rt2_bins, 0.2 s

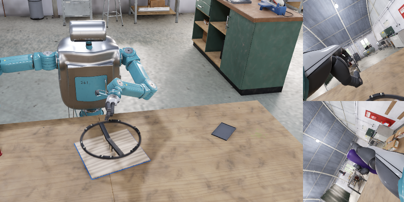R 602 -478 308, 65 65 40, 68 -73 7, 0, tips 67 95 78, 21 31 75, 5 27 63. L 746 22 262, 65 -30 -70, -74 0 -68, 25, tips 17 -19 106, 16 -74 108, 6 -44 74. Base. Camera 1920 -113 1093, -82 24 -52, 25 97 5

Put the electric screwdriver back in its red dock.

0 128 128 124 128 128 128 255 128 128 128 128 128 128 128 128 128 128 128 128 128 128 128 189 128 128 128 128 128 128 128 128 128 128 128 128
